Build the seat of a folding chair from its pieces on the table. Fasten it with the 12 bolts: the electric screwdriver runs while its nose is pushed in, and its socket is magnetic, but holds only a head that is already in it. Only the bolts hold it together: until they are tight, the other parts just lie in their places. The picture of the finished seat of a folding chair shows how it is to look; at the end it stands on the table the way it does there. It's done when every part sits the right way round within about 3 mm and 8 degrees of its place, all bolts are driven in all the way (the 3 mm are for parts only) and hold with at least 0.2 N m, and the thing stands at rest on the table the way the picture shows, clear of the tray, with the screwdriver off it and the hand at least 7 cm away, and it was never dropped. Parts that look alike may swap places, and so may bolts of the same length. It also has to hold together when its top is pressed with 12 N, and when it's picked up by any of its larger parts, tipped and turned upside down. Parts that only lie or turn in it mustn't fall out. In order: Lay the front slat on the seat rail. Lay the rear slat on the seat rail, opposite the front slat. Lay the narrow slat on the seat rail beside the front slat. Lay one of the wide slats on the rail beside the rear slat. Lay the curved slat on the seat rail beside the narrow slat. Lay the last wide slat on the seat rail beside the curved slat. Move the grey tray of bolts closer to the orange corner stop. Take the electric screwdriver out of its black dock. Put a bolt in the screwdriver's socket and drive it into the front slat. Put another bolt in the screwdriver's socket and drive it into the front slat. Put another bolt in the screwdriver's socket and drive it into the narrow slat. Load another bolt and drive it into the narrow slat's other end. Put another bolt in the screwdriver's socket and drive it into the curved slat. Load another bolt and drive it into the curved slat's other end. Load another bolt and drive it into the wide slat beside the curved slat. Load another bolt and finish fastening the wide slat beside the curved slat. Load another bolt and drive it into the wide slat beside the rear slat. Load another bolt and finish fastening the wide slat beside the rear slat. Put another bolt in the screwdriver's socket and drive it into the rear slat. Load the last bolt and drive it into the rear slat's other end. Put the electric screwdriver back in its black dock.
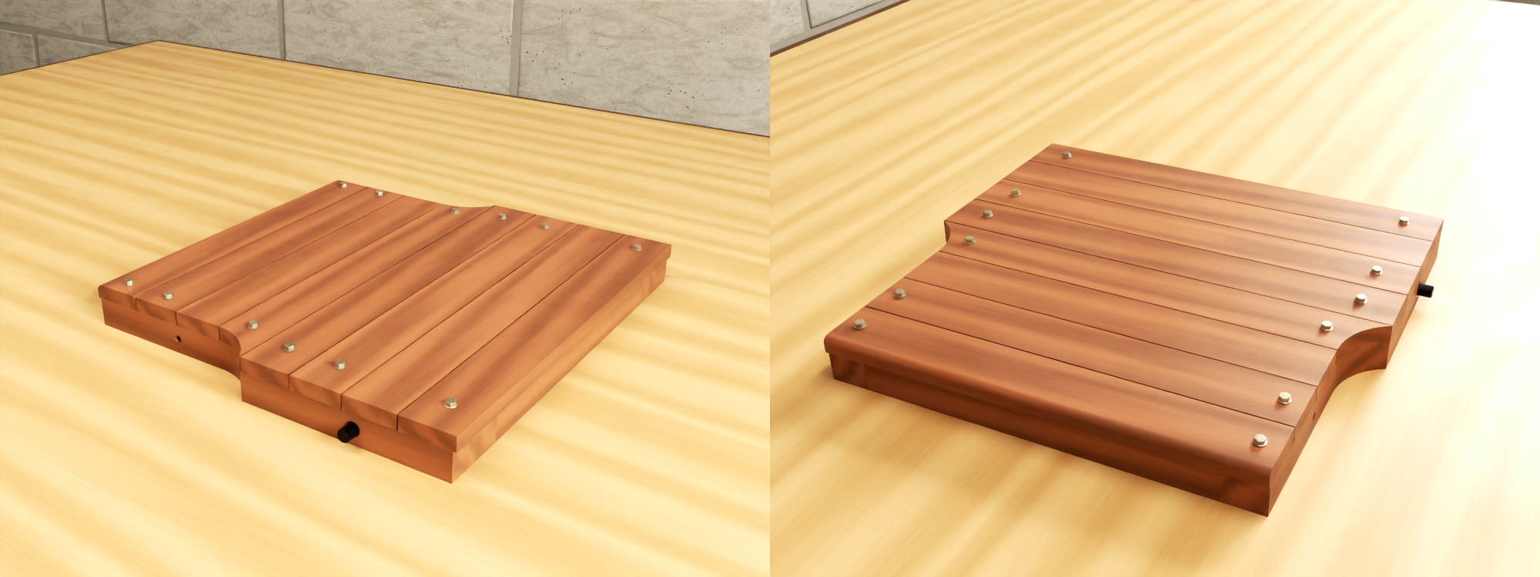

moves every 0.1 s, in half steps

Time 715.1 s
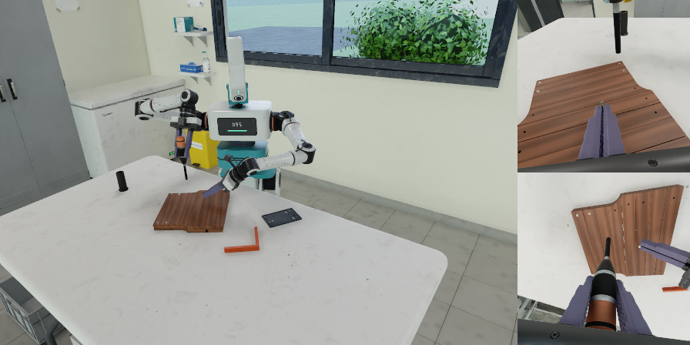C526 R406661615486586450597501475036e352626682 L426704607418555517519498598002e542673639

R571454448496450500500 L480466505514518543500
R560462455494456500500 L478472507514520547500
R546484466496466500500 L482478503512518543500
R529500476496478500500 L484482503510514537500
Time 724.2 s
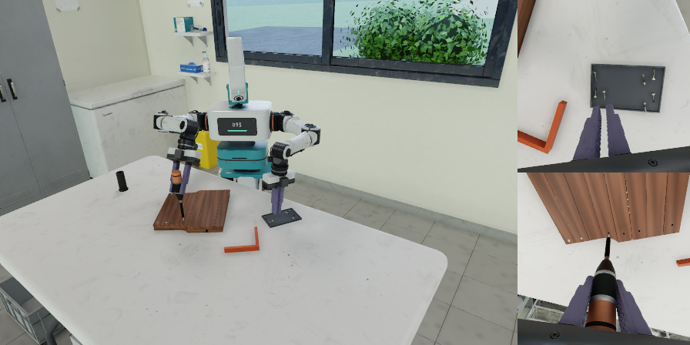C526 R408679566479584449592500462036e379635660 L505708571491599495583511555010e548651639

hold
hold
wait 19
R500500500 L498516504
R500504500 L496534508498500500500
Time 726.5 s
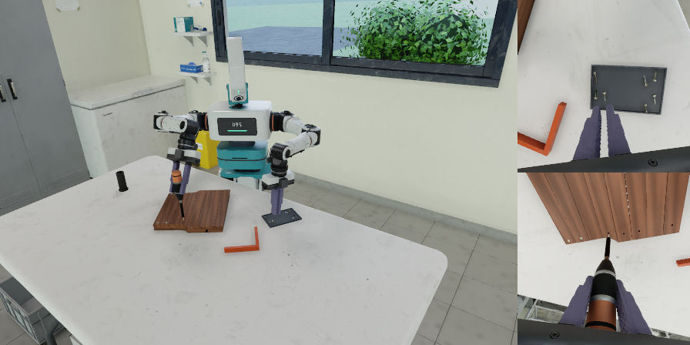C526 R408679565480584449593500462036e379635660 L505711572491599494583511555010e548652639

R498506502 L495546510
R498508502 L497546510
R500508502 L498536506
R500508502 L500526502
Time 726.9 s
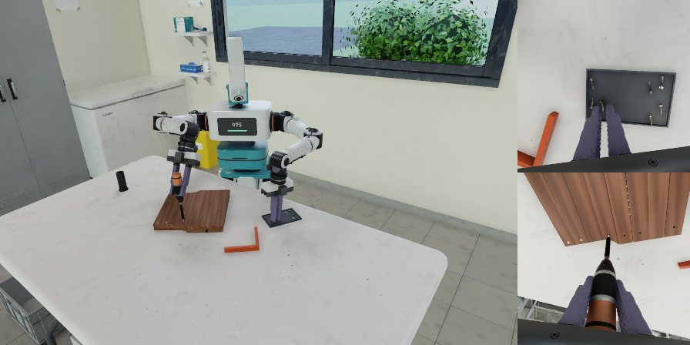C526 R407681566479584449593500462036e378636660 L504720573491599494583511554010e551656640

R500506500 L500516500
R500504500 L500512500
R500502500
L500502502
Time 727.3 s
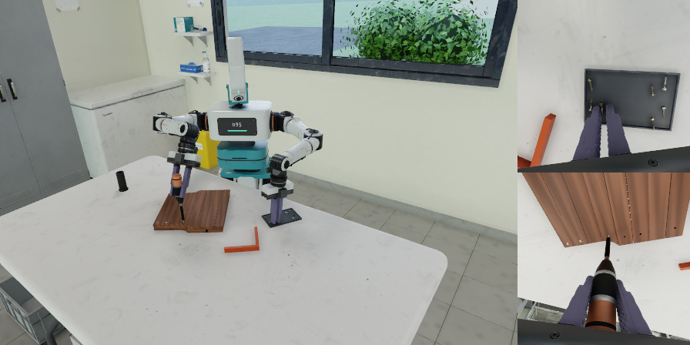C526 R407683566479584449592500462036e378637660 L504722573491599494583511555010e551657640

hold
L500500500
hold
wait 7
L500500500500502500503
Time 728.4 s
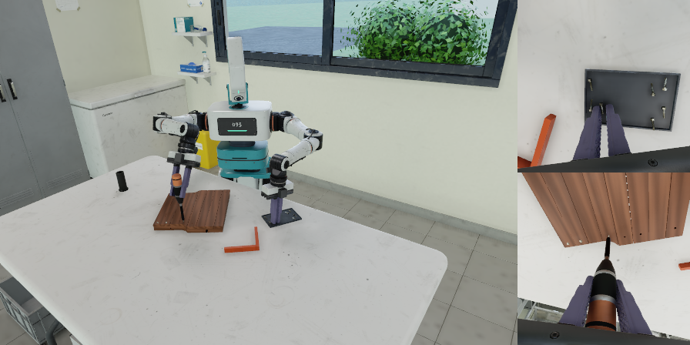C526 R407683566480584449592500462036e378637660 L504722573491599494583511554010e551657640

R502498502 L500500500500500500503
R502500502 L500500500500500500503
R500504502 L502500502500500498495
R500508502
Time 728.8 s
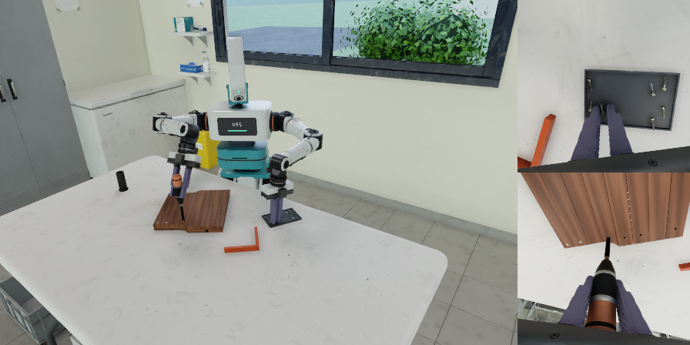C526 R407684566479584449592500462036e377637660 L504722573491599494583511554013e551657640

R500508500 L502500502
R500508500 L504500502500500498500
R500510500 L504502500502500494500
R500510498 L500504500506500492500
